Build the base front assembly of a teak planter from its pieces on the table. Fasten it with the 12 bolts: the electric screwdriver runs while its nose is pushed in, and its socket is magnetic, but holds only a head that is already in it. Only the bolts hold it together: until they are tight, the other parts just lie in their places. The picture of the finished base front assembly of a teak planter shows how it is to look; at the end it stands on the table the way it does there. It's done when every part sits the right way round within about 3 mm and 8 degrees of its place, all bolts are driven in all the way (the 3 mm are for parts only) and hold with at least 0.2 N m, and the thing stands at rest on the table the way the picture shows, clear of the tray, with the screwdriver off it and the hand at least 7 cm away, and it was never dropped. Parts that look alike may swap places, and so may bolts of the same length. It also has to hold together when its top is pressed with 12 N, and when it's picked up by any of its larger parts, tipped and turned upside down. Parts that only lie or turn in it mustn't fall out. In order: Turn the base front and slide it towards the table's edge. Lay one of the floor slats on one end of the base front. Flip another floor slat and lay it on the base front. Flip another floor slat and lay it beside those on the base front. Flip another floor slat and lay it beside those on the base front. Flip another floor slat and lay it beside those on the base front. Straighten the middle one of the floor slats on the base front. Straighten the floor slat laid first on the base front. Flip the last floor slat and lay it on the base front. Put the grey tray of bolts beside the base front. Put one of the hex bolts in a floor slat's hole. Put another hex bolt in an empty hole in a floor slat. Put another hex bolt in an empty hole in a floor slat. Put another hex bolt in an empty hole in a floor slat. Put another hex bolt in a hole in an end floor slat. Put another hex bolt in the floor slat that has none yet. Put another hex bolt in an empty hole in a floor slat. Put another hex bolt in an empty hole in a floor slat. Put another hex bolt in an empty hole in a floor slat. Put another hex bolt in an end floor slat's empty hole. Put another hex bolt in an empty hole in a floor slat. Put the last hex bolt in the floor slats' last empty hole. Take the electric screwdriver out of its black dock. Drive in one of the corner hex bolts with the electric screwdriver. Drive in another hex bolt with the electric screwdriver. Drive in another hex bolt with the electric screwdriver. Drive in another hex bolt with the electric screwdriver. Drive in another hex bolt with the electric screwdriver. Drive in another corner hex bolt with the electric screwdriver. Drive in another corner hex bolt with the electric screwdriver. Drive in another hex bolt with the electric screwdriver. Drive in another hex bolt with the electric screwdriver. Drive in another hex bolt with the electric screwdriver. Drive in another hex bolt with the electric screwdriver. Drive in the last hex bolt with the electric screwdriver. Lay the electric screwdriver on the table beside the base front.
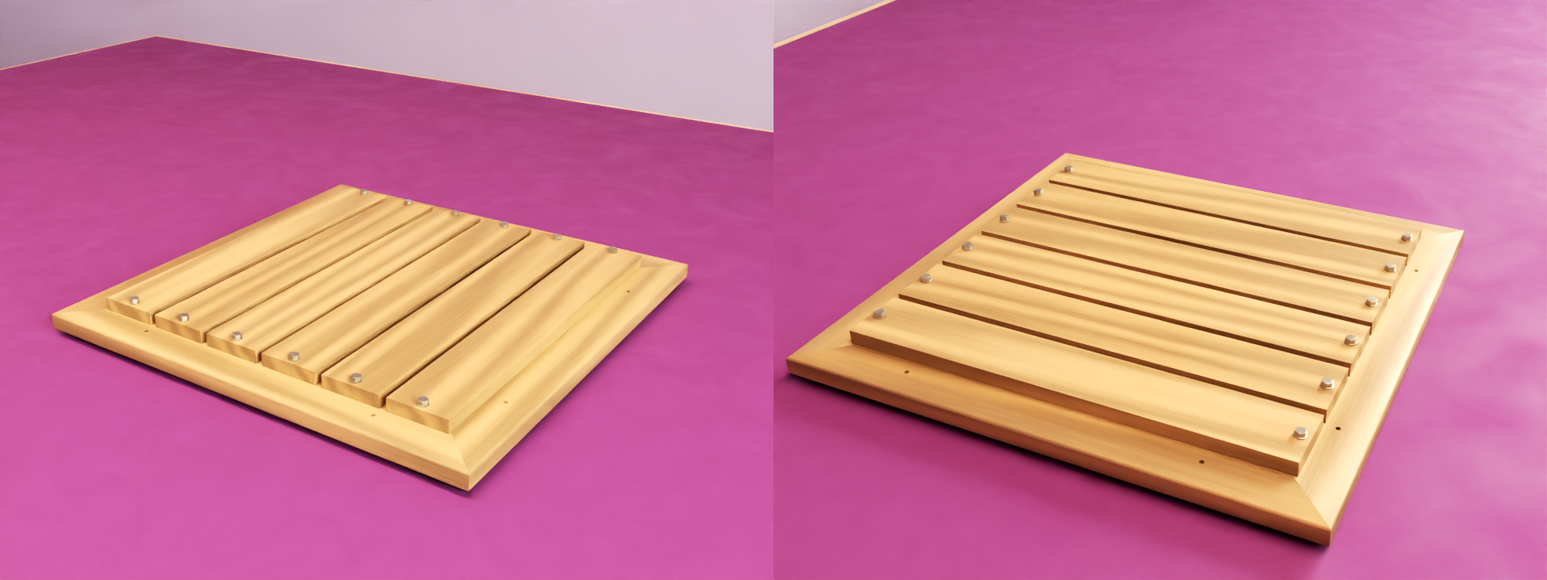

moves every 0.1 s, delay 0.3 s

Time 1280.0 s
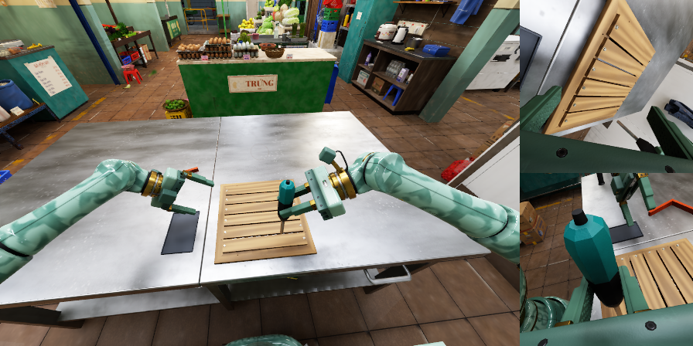C544 R511589309413549494494501600031e617572271 L450612330572567517564426521110e378576256 E494545

R527497503 L492488496524527509500
R527496504 L491488495524528509500
R527496504 L491488495523528509500
R526496503 L491488494523528509500
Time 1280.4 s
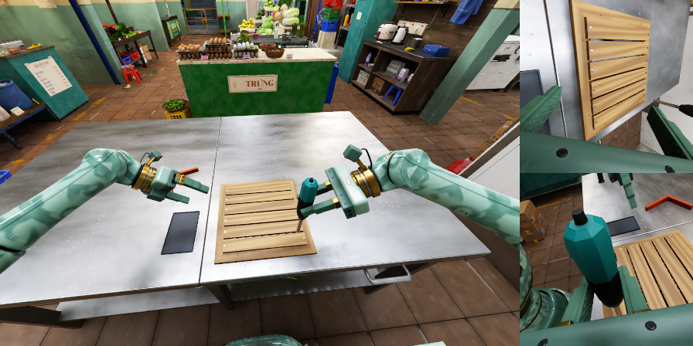C544 R523588310413549494494501600032e624566264 L447607329568571515572438468110e377575256 E494545

R526496503 L491487495523529509500
R526495502 L491487495522529508500
R525496502 L491487496520529508500
R522497502 L491488497520528508500
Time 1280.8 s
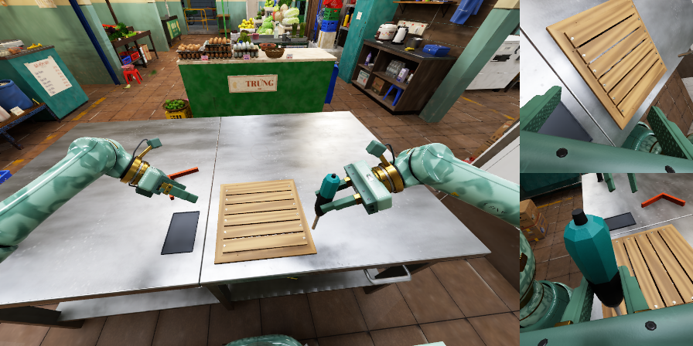C544 R534587312413549494494501600032e628560259 L443601327564576513555466424110e376573256 E494545

R516499501 L493491498516523506500
R510499501 L496494498511516504500
R505499500 L498497498506509502500
L499498499
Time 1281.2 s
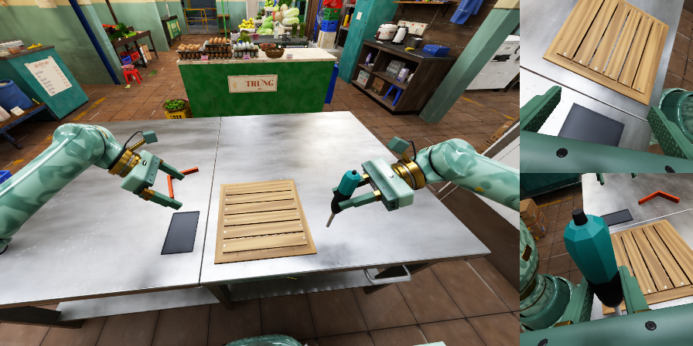C544 R543586313413549494494501600032e631555255 L440596326560579510522495403110e376571258 E494545

hold
L499500500500500500500
L500500499
hold
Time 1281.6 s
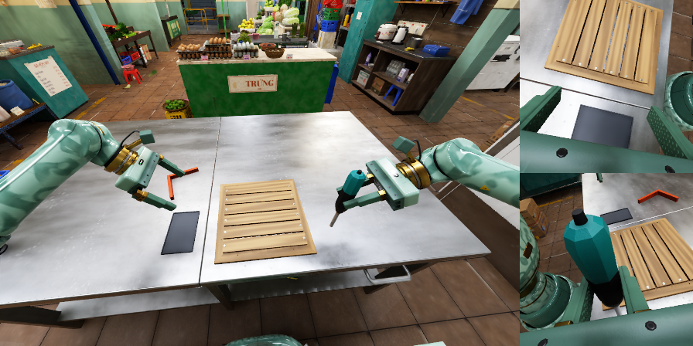C544 R545586313413549494494501600032e631554254 L440595326559580509514501401110e376571258 E494545

hold
hold
hold
hold
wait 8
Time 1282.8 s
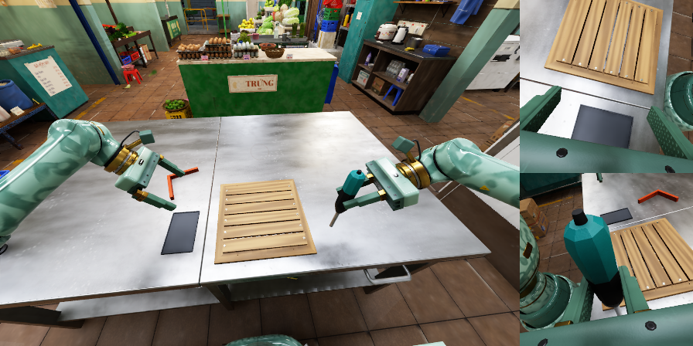C544 R545586313413549494494501600032e631554254 L440595326559580509514501401110e376571258 E494545

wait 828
R501501500500500498500
R503505500501500494500
R507511501501500488500
R511519503502500481500
R513524505502500476500
R515525506503499473500
R517525507503499472500
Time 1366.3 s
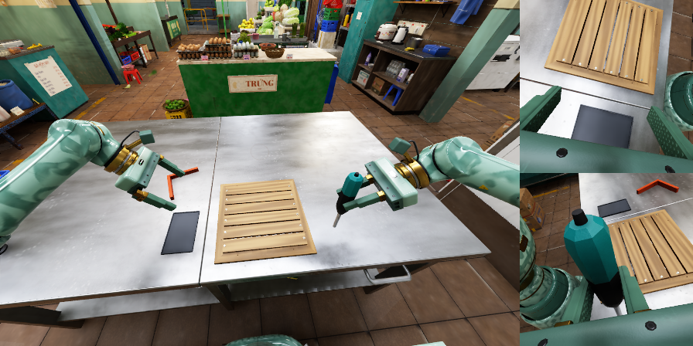C544 R547590314420560495494501600032e630555256 L440595326559580509514501401110e376571258 E494545

R517526507503500472500
R517526507502500471500
R517525507503500471500
R518524507503499471500
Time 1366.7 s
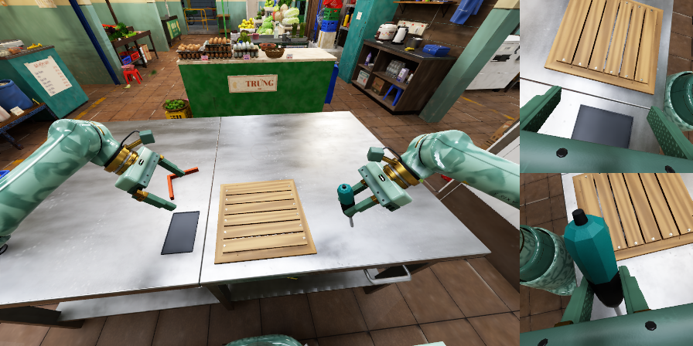C544 R553601316449586497493499600032e627559263 L440595326559580509514501401110e376571258 E494545

R518523507502499472500
R519523508502499472500
R519522507502500472500
R518521506502500472500
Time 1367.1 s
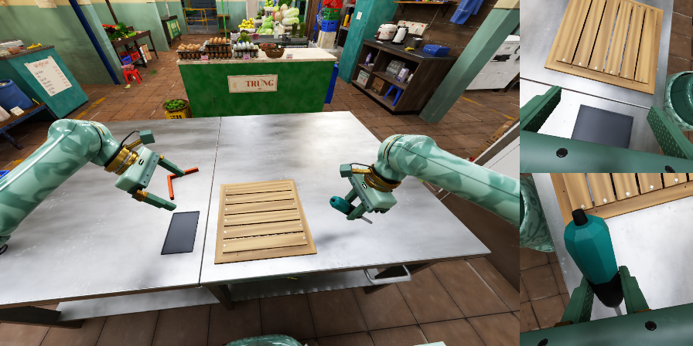C544 R560613320489599501492498600032e620564273 L440595326559580509514501401110e376571258 E494545

R516521506502499473500
R513522506501499476500
R508523504501499483500
R505523502501499490500
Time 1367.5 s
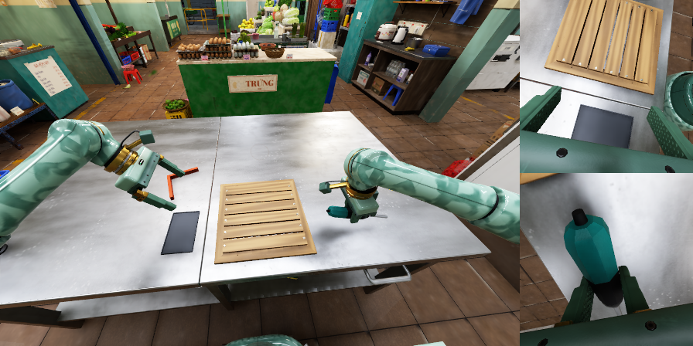C544 R567621323524597504491499600032e614567280 L440595326559580509514501401110e376571258 E494545

R503524499
R502521498
R501514498
R500507499
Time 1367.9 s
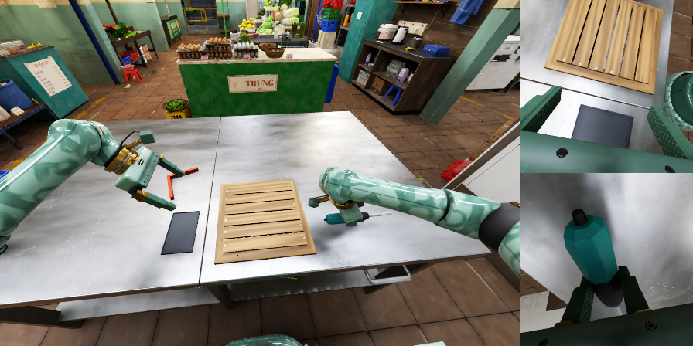C544 R571633325549587506490499599032e606573284 L440595326559580509514501401110e376571258 E494545

hold
hold
hold
hold
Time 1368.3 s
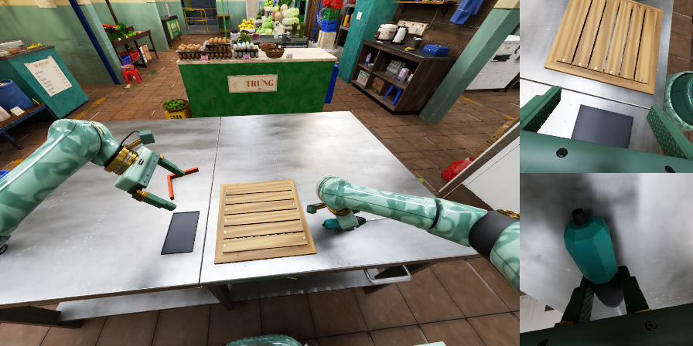C544 R571639325549587506489499599032e605576283 L440595326559580509514501401110e376571258 E494545

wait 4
R500499500
R500500500
R499501500
R499501500
R500501499
R501503499
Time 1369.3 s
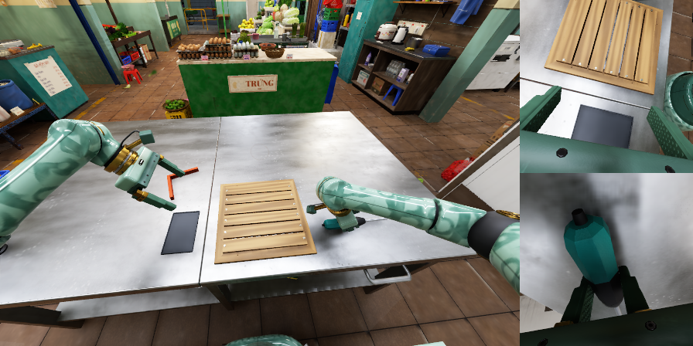C544 R572639325549587506489499599032e605576283 L440595326559580509514501401110e376571258 E494545

R500498500500500500500
R500498499
R500498500
hold
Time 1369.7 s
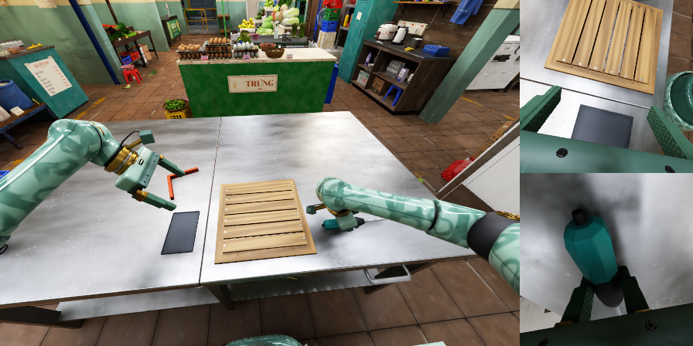C544 R571640325548588506489499599031e605576283 L440595326559580509514501401110e376571258 E494545

hold
hold
hold
hold
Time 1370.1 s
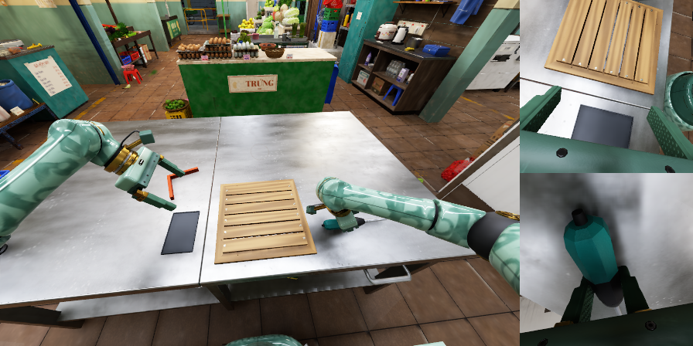C544 R571640325549587506489499599032e605576283 L440595326559580509514501401110e376571258 E494545

hold
hold
R500499499500500499530
R501499499
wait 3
R500495499
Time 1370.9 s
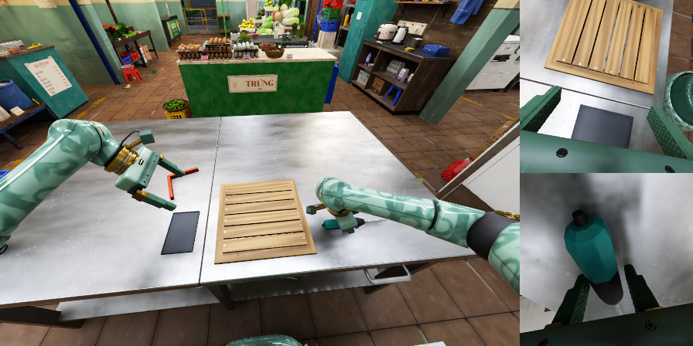C544 R572639325549587506489499599062e605576283 L440595326559580509514501401110e376571258 E494545

R500489499
R501480500
R501472500
R501469500500501501500
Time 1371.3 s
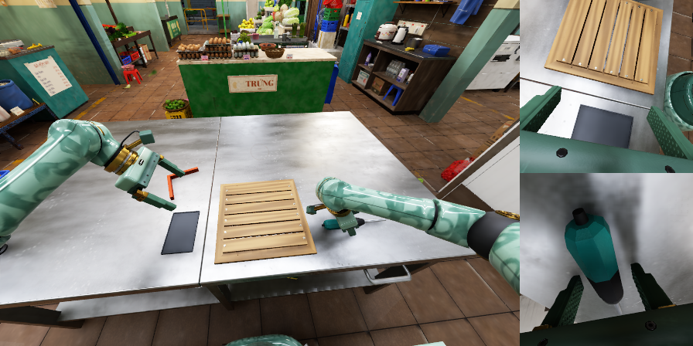C544 R572638325549587506489499599062e605575284 L440595326559580509514501401110e376571258 E494545

R500469499500502503510
R497472498502506509500
R496474497505510515500
R496477496506513520500
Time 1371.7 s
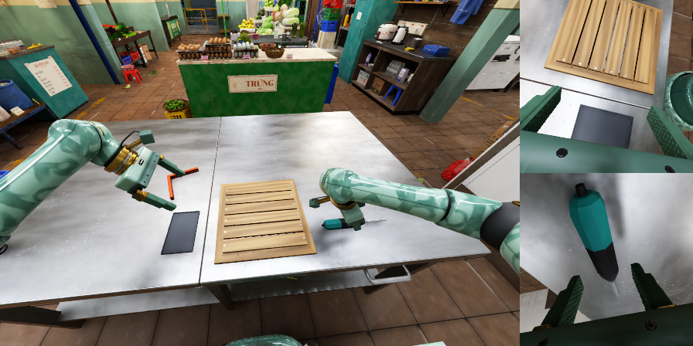C544 R572627325548587506490498599062e608568285 L440595326560580509514501401110e376571258 E494545

R496481496506515523500
R495483495504516525500
R494482495503516525500
R494481495502516525500
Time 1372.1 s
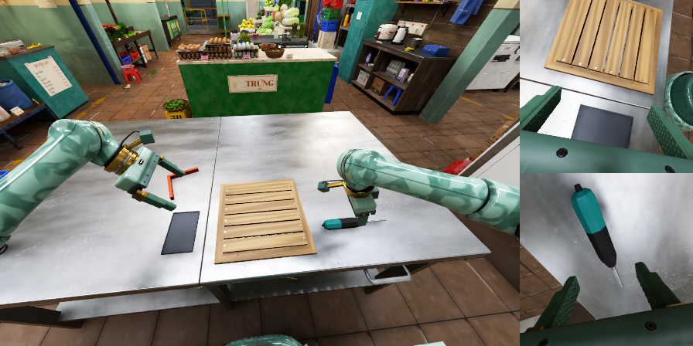C544 R571616324527596507507491599072e617562278 L440595326560580509514501401110e376571258 E494545

R495482495501515524500
R497486497500511518500
R498491498500506511500
R499496499500503505500
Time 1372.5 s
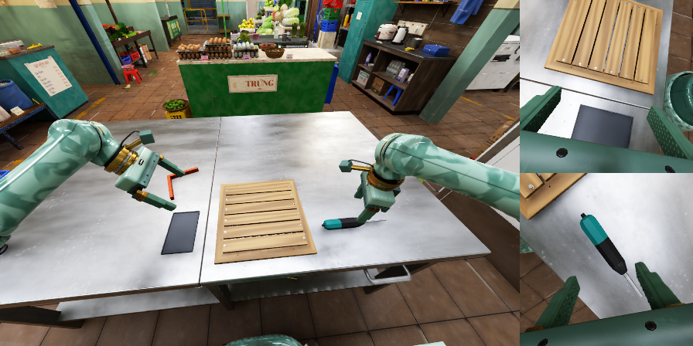C544 R569608322493599508533495594072e626556266 L440595326560580509514501401110e376571258 E494545

hold
hold
hold
hold
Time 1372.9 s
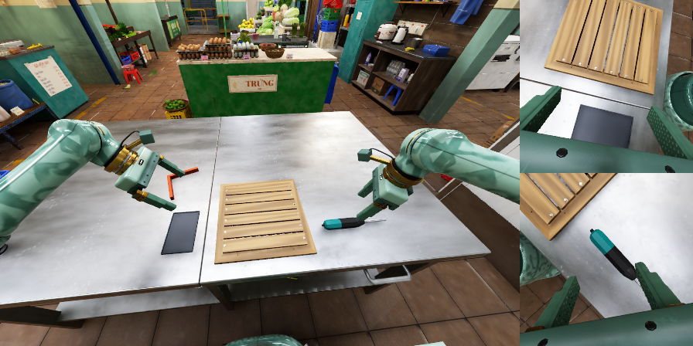C544 R568605321480598509541500591072e628554263 L440595326560580509514501401110e376571258 E494545

hold
hold
hold
hold
